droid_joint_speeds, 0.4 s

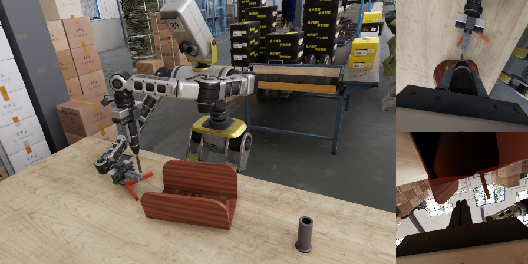R joints 34 25 -36 59 -51 77 -99, 486 -74 847, -3 100 -2, -100 -2 2, 2. L joints 100 -1 -82 60 -85 101 -26, 489 -46 1044, 0 0 -100, -100 -2 0, 38. Torso joints 384. Base. Camera 1087 664 1462, -74 -52 -43, -53 84 -10

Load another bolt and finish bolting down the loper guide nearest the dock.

[0.02, -0.05, 0.01, -0.08, 0.01, 0.03, -0.07, 1.00, -0.01, -0.02, -0.01, -0.03, 0.00, 0.00, 0.01, 1.00, 0.000, 0.000, 0.000, 0.000]
